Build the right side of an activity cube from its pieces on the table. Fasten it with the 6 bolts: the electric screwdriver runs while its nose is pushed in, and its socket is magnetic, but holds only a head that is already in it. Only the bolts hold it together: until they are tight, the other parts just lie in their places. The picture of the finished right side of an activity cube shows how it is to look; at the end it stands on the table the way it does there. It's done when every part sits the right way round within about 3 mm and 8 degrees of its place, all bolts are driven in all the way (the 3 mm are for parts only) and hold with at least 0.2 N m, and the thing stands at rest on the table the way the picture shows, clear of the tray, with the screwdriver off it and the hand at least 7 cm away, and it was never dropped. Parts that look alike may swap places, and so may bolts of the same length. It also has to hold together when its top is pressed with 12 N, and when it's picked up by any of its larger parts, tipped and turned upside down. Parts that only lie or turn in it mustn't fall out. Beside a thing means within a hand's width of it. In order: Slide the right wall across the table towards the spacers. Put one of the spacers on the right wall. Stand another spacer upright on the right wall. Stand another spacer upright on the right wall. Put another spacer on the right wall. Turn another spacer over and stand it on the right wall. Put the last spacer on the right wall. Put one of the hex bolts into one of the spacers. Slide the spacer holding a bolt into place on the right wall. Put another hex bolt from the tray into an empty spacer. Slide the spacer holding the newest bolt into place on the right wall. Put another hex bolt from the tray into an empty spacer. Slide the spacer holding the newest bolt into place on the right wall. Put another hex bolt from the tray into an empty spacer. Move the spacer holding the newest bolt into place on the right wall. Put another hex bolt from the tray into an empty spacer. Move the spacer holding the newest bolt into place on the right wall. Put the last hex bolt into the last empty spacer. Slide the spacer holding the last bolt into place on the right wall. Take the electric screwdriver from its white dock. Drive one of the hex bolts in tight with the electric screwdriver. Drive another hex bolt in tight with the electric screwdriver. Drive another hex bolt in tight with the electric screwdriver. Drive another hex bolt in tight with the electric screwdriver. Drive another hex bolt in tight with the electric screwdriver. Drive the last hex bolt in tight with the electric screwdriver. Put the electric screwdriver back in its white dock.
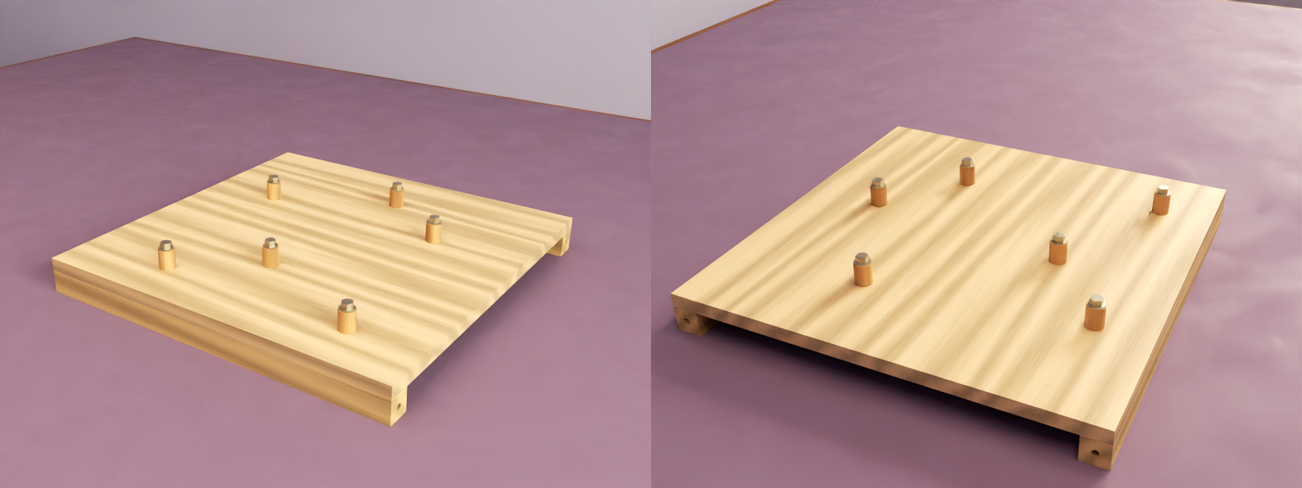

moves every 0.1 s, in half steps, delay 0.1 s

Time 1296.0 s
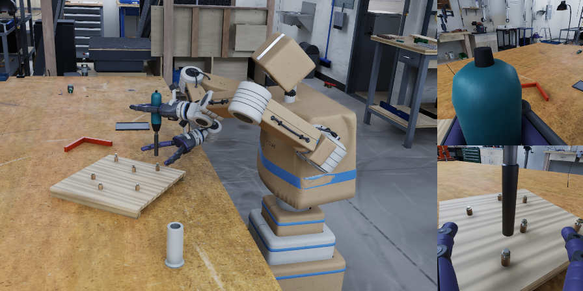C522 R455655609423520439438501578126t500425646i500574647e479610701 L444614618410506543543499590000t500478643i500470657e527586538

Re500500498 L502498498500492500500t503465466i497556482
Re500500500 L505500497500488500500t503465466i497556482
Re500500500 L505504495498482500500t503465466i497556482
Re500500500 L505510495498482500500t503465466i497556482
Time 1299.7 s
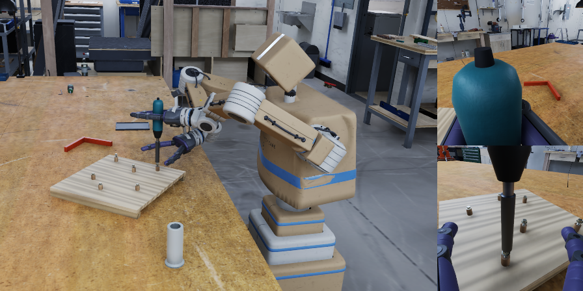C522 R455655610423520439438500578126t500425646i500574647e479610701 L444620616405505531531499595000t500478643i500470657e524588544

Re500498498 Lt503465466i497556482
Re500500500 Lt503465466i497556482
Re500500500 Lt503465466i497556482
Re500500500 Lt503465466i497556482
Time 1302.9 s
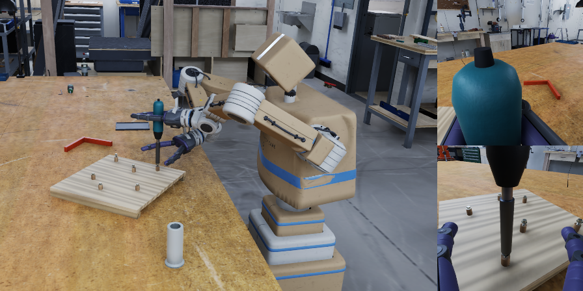C522 R455655609423520439438500578126t500425646i500574647e479610701 L444621617405505531531499595000t500478643i500470657e524588544

Re500498498 Lt503465466i497556482
Re500500498 Lt503465466i497556482
Re500500500 Lt503465466i497556482
Re500500500 Lt503465466i497556482
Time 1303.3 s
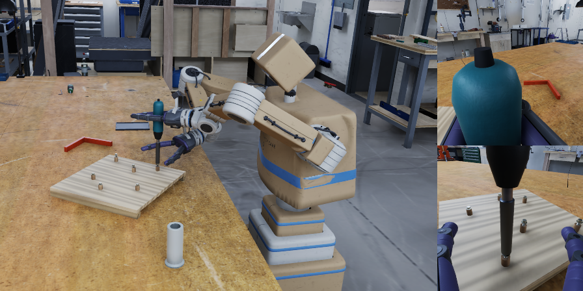C522 R455655609423520439438500578126t500425646i500574647e479610701 L444621617405505531531499595000t500478643i500470657e524588544

Re500500498 Lt503465466i497556482
Re500500498 Lt503465466i497555482
Re500500500 Lt503465466i497555482
Re500500500 Lt503465466i497555483
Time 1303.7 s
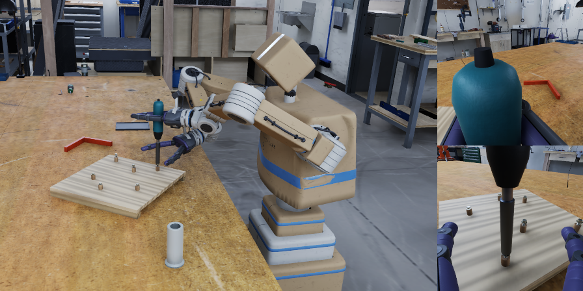C522 R455655609423520439438500578126t500425646i500574647e479610701 L444621616405505531531499595000t500478643i500470657e524588544

Re500498500 Lt503465466i497555483
Re500498500 Lt503465466i497555483
Re500498498 Lt503465466i497555483
Re500500498 Lt503465466i497556483
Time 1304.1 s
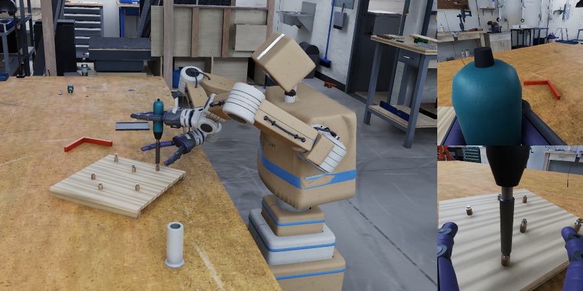C522 R455655610423520439438500578126t500425646i500574647e479610701 L444621616405505531531499595000t500478643i500470657e523588544

Re500500500 Lt503465466i497556483
Re500500500 L504496499t503465466i497556483
Re500500500 Lt503465466i497556482
Re500500498 Lt503465466i497556482
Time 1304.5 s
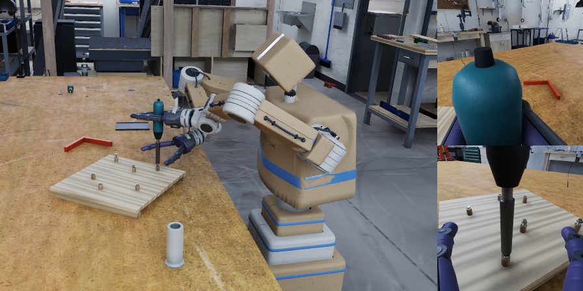C522 R455655610423520439438501578126t500425646i500574647e479610701 L444621616405505531531499595000t500478643i500470658e524588544

Re500500498 Lt503465466i497556482
Re500498500 Lt503465466i497556482
Re500500500 Lt503465466i497556482
Re500500500 Lt503465466i497556482
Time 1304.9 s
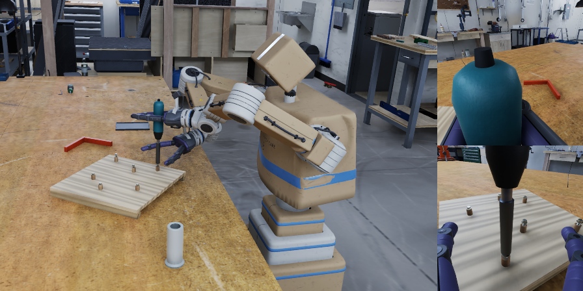C522 R455655609423520439438500578126t500425646i500574647e479610701 L444621616405505531531499595000t500478643i500470657e524588544

Re500498498 Lt503465466i497556482
Re500498500 Lt503465466i497556482
Re500500498 Lt503465466i497556482
Re500500500 Lt503465466i497556482
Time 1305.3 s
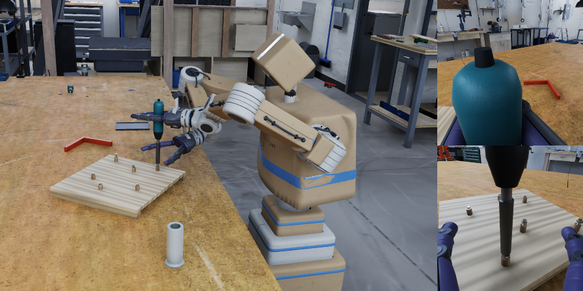C522 R455655610423520439438500578126t500425646i500574647e479610701 L444621616405505531531499595000t500478643i500470657e524588544

Re500500500 Lt503465466i497556482
Re500500500 Lt503465466i497556482
Re500498498 Lt503465466i497556481
Re500498498 Lt503465466i497556481
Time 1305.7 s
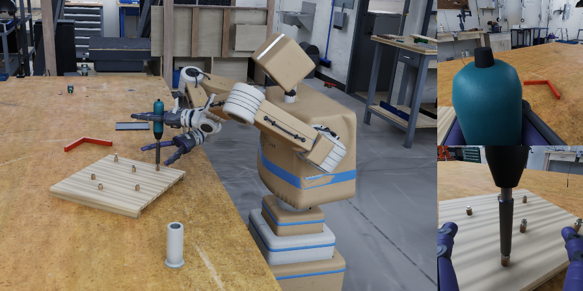C522 R455655610423520439438500578126t500425646i500574647e479610701 L444621616405505531531499595000t500478643i500470657e524588544

Re500500498 Lt503465466i497556481
Re500500500 Lt503465466i497556482
Re500500500 Lt503465466i497556482
Re500500500 Lt503465466i497556482
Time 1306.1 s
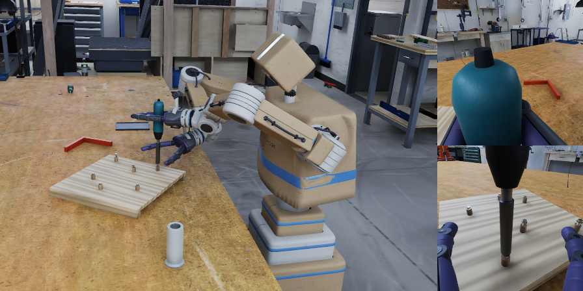C522 R455655609423520439438500578126t500425646i500574647e479610701 L444621616405505531531499595000t500478643i500470657e524588544

Re500500498 Lt503465466i497556482
Re500500498 Lt503465466i497556482
Re500500500 Lt503465466i497556482
Re500500500 Lt503465466i497556482
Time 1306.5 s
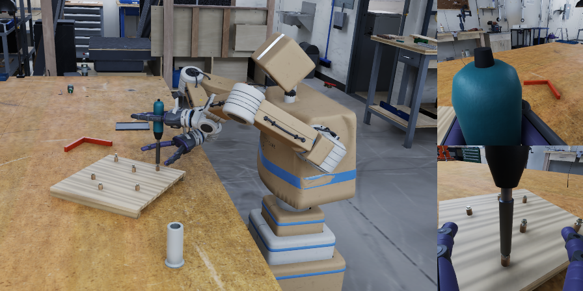C522 R455655609423520439438500578126t500425646i500574647e479610701 L444621616405505531531499595000t500478643i500470657e524588544

Re500498500 Lt503465466i497556482
Re500498498 Lt503465466i497556482
Re500498498 Lt503465466i497556482
Re500500500 Lt503465466i497556482
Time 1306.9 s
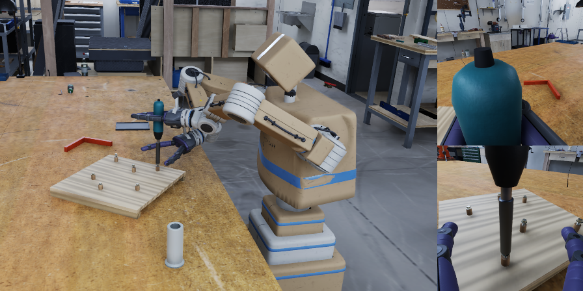C522 R455655609423520439438500578126t500425646i500574647e479610701 L444621616405505531531499595000t500478643i500470657e524588544

Re500500500 Lt503465466i497556482
Re500500500 Lt503465466i497556482
Re500498498 L502498498t503465466i497556482
Re500498498 Lt503465466i497556482
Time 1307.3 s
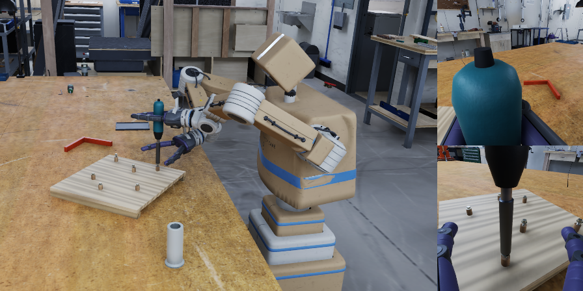C522 R455655609423520439438500578126t500425646i500574647e479610701 L444621616405505531531499595000t500478643i500470657e524588544

Re500500498 L502498498t503465466i497556482
Re500500500 Lt503465466i497556482
Re500500500 Lt503465466i497556482
Re500500500 Lt503465466i497556482
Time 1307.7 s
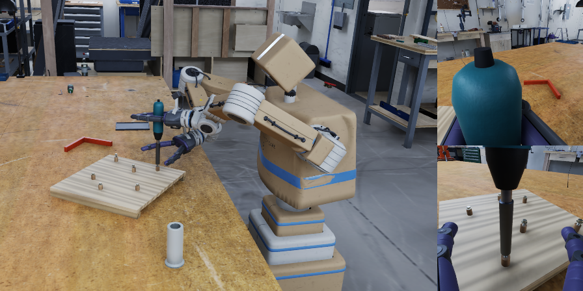C522 R455655609423520439438500578126t500425646i500574647e479610701 L444622616405505531531499595000t500478643i500470657e523588544

Re500500498 Lt503465466i497556482
Re500500500 Lt503465466i497556482
Re500498500 Lt503465466i497556482
Re500498500 Lt503465466i497556482
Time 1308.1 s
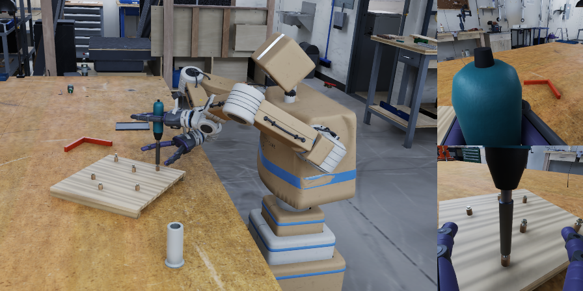C522 R455655609423520439438500578126t500425646i500574647e479610701 L444622616405505531531499595000t500478643i500470657e523588544

Re500498498 Lt503465466i497556482
Re500500498 Lt503465466i497556482
Re500500498 Lt503465466i497556482
Re500500500 Lt503465466i497556482
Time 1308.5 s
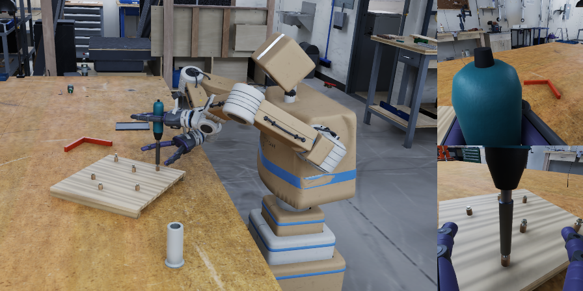C522 R455655609423520439438501578126t500425646i500574647e479610701 L444622616405505531531499595000t500478643i500470657e523588544

Re500500500 Lt503465466i497556482
Re500500500 Lt503465466i497555482
Re500500500 Lt503465466i497555482
Re500500500 Lt503465466i497555482
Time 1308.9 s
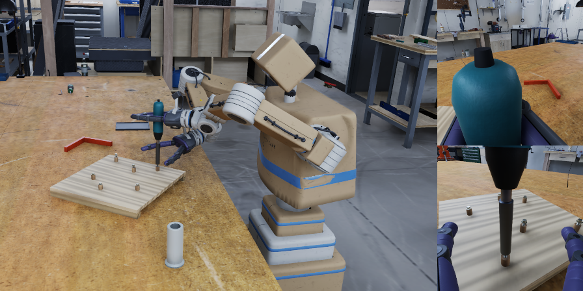C522 R455655609423520439438500578126t500425646i500574647e479610701 L444622616405505531531499595000t500478643i500470657e523588544

Re500498498 Lt503465466i497555483
Re500498498 Lt503465466i497555483
Re500500498 Lt503465466i497555483
Re500500500 Lt503465466i497555483
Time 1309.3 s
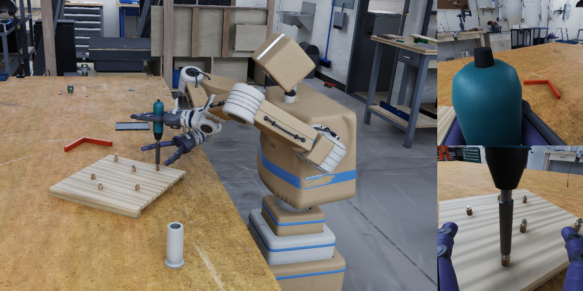C522 R455655609423520439438500578126t500425646i500574647e479610701 L444622616405505531531499595000t500478643i500470657e523588544

Re500500500 Lt503465466i497556483
Re500498500 Lt503465466i497556483
Re500498498 Lt503465466i497556483
Re500498498 Lt503465466i497556482
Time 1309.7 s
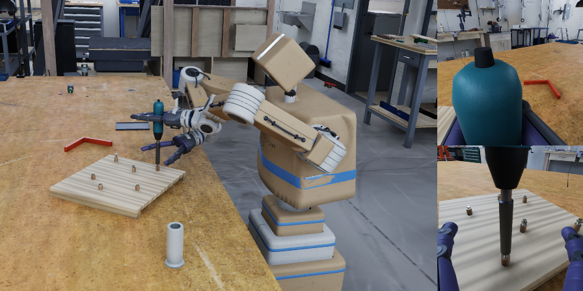C522 R455655610423520439438501578126t500425646i500574647e479610701 L444622616405505531531499595000t500478643i500470658e523588544

Re500500500 Lt503465466i497556482
Re500500500 Lt503465466i497556482
Re500500500 Lt503465466i497556482
Re500500498 Lt503465466i497556482
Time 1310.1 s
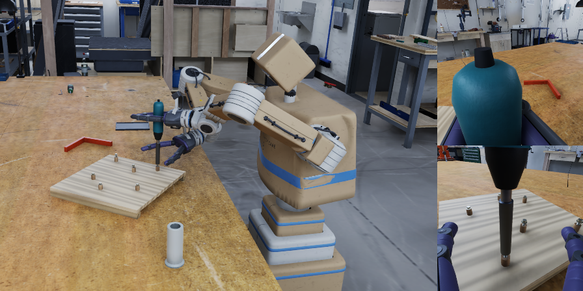C522 R455655609423520439438500578126t500425646i500574647e479610701 L444622616405505531531499595000t500478643i500470657e523588544

Re500500498 Lt503465466i497556482
Re500498500 Lt503465466i497556482
Re500500500 Lt503465466i497556482
Re500500500 Lt503465466i497556482
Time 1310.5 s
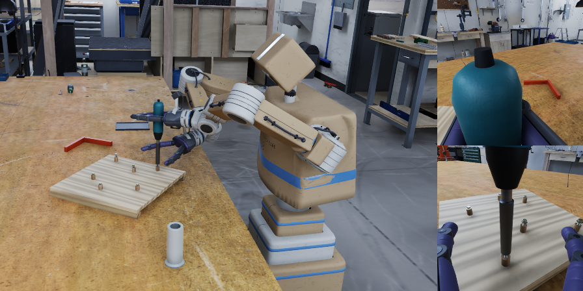C522 R455655610423520439438501578126t500425646i500574647e479610701 L444622616405505531531499595000t500478643i500470657e523588544

Re500498498 Lt503465466i497556482
Re500498498 Lt503465466i497556482
Re500498498 Lt503465466i497556482
Re500500500 Lt503465466i497556482
